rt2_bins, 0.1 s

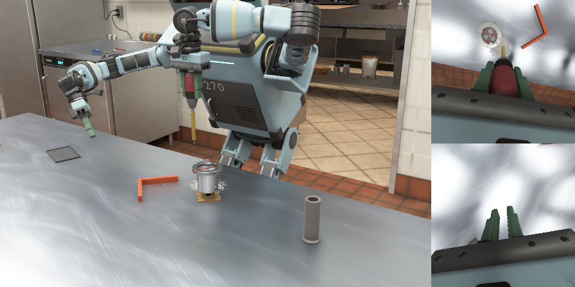R 495 -324 111, 7 52 -85, 63 64 44, 15. L 470 151 318, -1 0 -100, 2 -100 0, 36. Base. Camera 1440 1010 630, -73 -59 -34, -62 79 -3

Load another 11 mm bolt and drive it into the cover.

0 132 110 122 113 124 143 232 129 138 124 128 128 128 196 128 128 128
